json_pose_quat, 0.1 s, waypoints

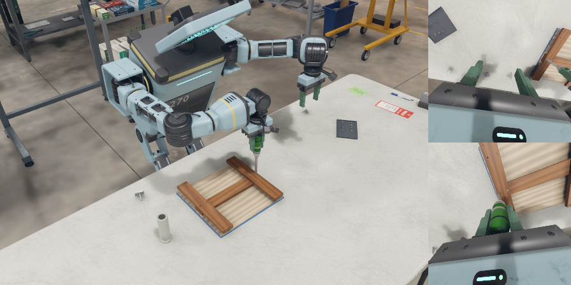R 454 69 177, 0 -1 -100, -13 -99 1, 31. L 469 339 282, 0 -1 -100, 0 -100 1, 70. Base. Camera 1340 -779 1122, -65 47 -60, 61 79 -4
{"right": {"position": [0.454, 0.069, 0.177], "rotation": [0.003, 0.998, -0.063, -0.001], "gripper": 0.031}, "left": {"position": [0.469, 0.339, 0.282], "rotation": [0.003, 1.000, -0.001, -0.001], "gripper": 0.070}, "base": [0.000, 0.000, 0.000]}

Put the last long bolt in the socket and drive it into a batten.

{"right": {"position": [0.454, 0.069, 0.173], "rotation": [0.001, 0.998, -0.063, -0.003], "gripper": 0.000}, "left": {"position": [0.470, 0.339, 0.282]}}
